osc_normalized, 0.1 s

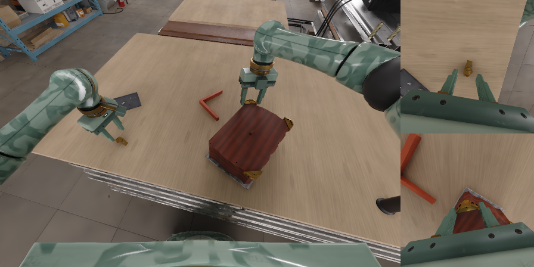R 602 -191 105, -12 -1 -99, 7 -100 0, 53. L 481 303 67, 1 -1 -100, -91 41 -1, 42. Base. Head 0 56. Camera 168 0 527, 56 0 -83, 0 -100 0

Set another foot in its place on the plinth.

[-0.006, -0.001, -0.001, 0.000, 0.000, 0.000, 0.45, 0.000, 0.000, 0.000, 0.000, 0.000, 0.000, 0.24, 0.000, 0.000, 0.000, 0.000, 0.000]
